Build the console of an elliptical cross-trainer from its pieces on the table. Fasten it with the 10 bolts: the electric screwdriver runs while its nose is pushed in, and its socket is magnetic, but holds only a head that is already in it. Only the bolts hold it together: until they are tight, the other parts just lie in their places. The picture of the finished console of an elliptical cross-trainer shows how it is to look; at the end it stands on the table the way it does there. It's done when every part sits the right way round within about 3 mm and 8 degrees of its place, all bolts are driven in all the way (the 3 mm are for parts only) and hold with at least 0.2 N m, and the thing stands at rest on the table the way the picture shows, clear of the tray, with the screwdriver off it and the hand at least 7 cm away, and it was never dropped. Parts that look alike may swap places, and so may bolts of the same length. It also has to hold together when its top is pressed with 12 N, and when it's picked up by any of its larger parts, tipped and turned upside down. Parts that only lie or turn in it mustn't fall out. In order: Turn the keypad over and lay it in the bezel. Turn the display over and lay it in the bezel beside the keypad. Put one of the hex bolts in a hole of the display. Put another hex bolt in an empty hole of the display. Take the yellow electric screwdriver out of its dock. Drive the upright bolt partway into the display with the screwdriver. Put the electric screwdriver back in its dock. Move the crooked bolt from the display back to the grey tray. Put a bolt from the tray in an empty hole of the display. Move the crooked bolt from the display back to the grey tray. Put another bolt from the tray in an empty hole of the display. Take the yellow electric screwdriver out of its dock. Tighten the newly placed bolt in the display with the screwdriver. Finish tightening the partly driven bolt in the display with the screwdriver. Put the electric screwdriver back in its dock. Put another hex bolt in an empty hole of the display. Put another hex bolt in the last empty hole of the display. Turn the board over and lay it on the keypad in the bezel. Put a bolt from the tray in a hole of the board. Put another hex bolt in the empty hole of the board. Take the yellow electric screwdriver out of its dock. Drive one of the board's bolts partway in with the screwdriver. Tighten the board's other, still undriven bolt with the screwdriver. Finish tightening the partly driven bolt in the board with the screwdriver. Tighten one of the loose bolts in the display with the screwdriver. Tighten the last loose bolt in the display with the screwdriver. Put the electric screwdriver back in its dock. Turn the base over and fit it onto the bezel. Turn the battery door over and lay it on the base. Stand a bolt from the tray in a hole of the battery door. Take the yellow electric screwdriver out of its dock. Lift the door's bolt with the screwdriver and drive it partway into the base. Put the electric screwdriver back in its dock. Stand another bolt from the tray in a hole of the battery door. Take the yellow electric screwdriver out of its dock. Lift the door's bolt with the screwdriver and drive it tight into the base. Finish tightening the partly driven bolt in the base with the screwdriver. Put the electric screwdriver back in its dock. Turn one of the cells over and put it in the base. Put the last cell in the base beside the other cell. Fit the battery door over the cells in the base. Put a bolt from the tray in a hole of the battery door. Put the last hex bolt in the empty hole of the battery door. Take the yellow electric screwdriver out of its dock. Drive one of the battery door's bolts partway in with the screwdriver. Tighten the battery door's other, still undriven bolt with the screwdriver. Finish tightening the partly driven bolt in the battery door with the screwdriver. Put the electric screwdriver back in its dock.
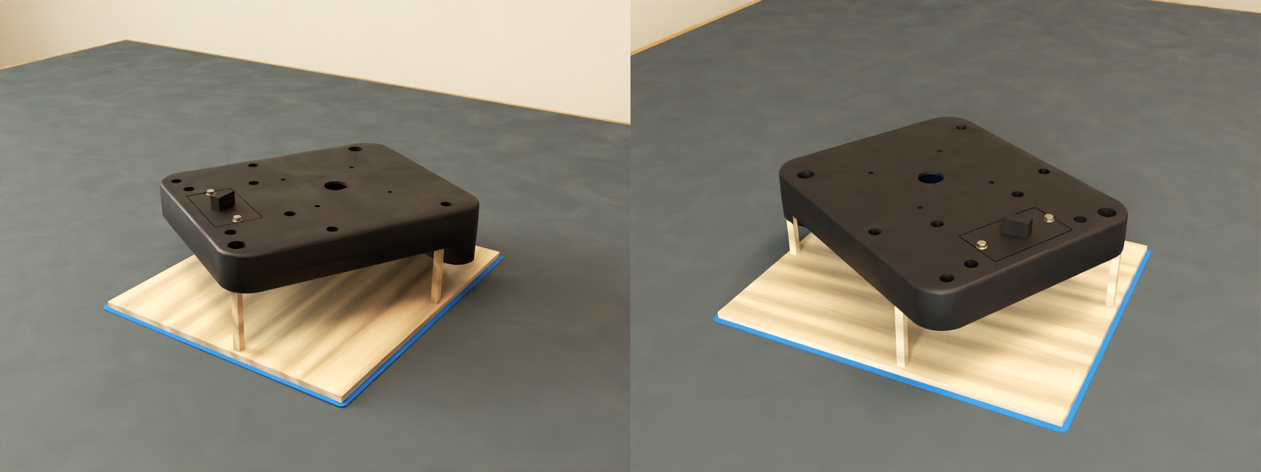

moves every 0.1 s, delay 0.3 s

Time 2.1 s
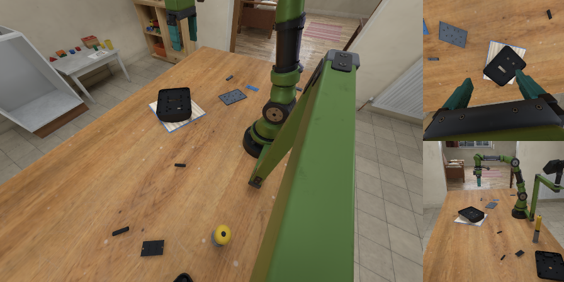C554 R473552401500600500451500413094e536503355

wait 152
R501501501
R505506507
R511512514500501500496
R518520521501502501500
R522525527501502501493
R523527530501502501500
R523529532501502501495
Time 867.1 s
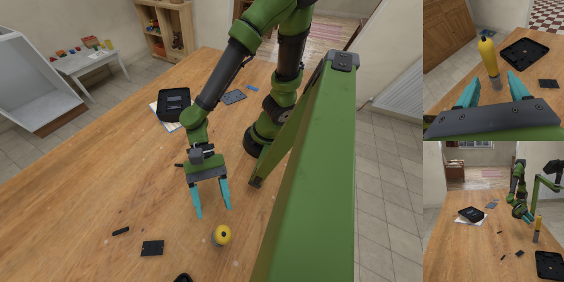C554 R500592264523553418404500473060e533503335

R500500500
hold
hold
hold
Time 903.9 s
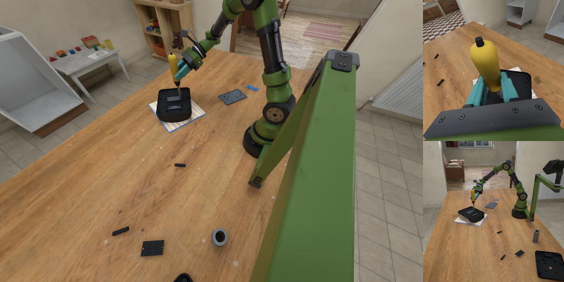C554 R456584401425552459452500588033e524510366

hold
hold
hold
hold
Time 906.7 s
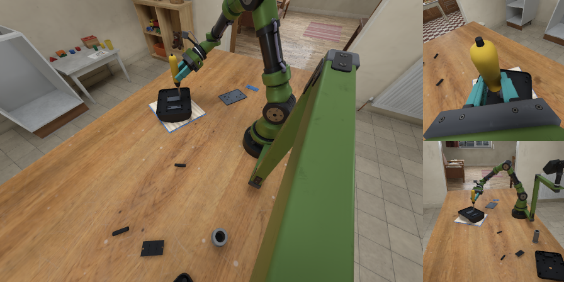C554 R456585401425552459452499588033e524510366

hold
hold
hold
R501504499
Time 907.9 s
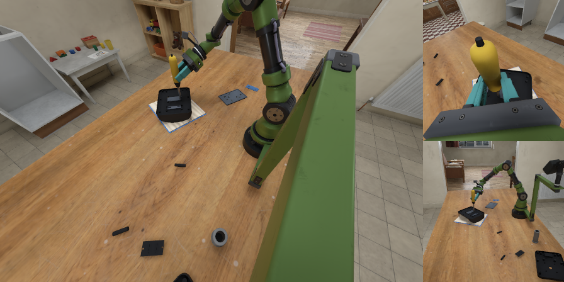C554 R456585401425552459452499588033e524510366

R500504499
hold
hold
hold
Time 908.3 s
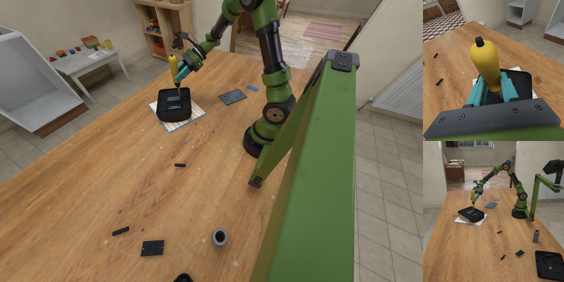C554 R456585401425552459452499588033e524510366

R501504499
hold
hold
hold
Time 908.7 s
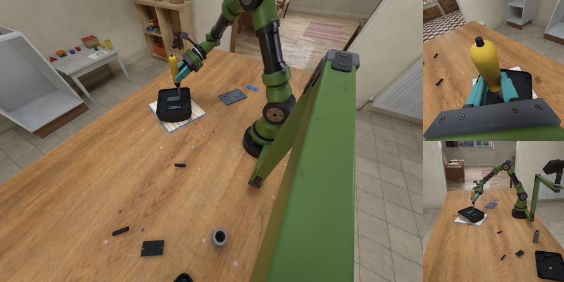C554 R456585401425552459452499588033e524510366

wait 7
R500497499500498499500
R500485500500496500500
R501482500500496500500
R500486501
R499494501500499501500
hold
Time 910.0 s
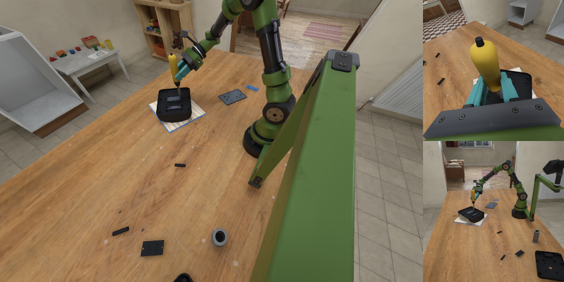C554 R456583401426552457449499586033e525510366

hold
hold
hold
hold
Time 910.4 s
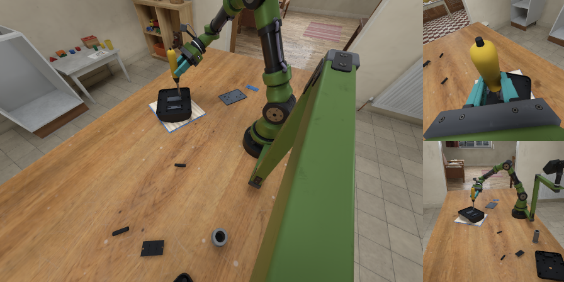C554 R456580401427552455447499585033e525510366

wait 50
R500496501
R500491501
R500486500
R500483499
R502484495500499500500
R504489489500497500500
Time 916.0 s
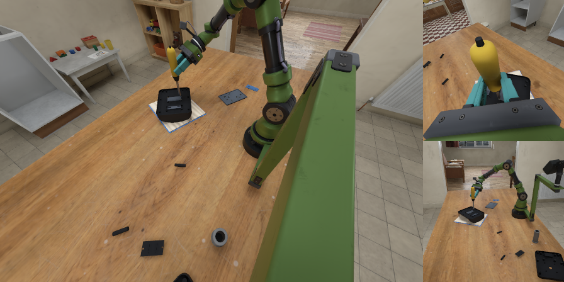C554 R456577401427552455447499585033e526509365

R506494480500494501500
R508498470499491500500
R511500460499488500500
R513500452500486500500
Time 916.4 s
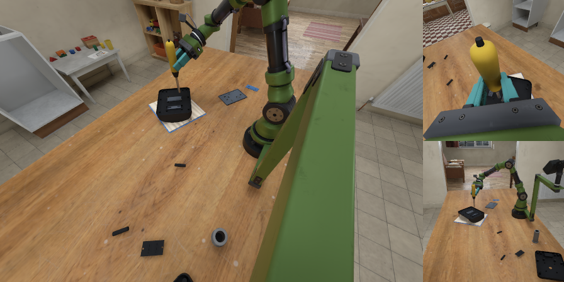C554 R457572398428552453445499583033e529507363

R515500449500485500500
R516500448500484500500
R517499449500484500500
R517499449500485500500
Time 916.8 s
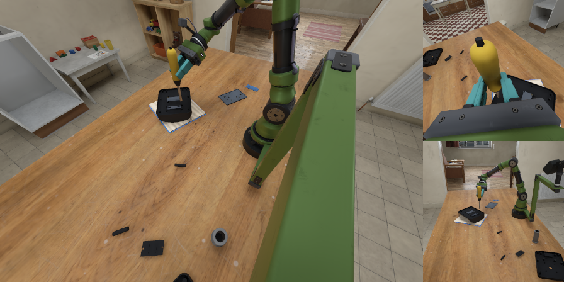C554 R462572379438552441430499572033e534504357

R517499449500485500500
R517499449499484500500
R517500449499484500500
R517500448500485500500
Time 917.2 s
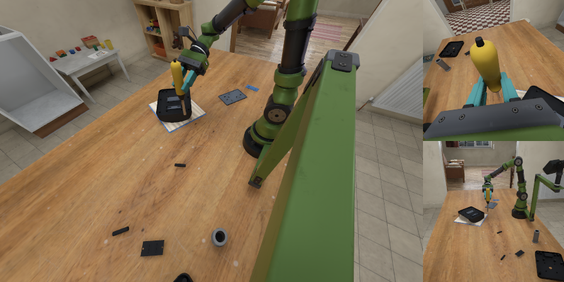C554 R471572353456552427414499551033e544501349

R517500449500485500500
R517500451500484500500
R517500451500484500500
R516499451499485500500
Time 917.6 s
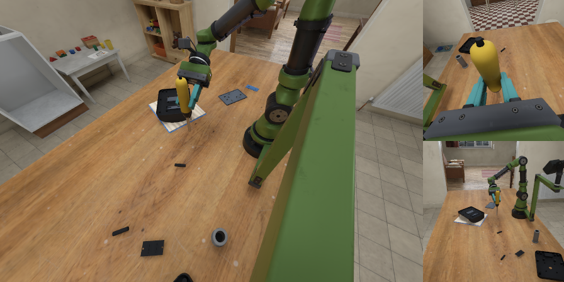C554 R477572333472553420405499532033e549500346

R514499450499485500500
R512498449500485500500
R513498449500485500500
R514498450499485500500
